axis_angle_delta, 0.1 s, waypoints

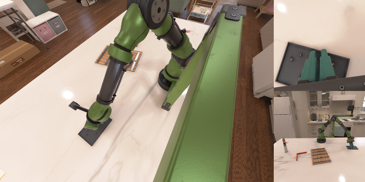R 271 448 28, 47 18 -86, 35 -94 0, 11. Camera 12 442 530, 24 -44 -87, -88 -48 0

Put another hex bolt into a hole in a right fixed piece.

position: 0.0 0.0 -0.6; rotation: -0.07 0.23 -0.97 1.0
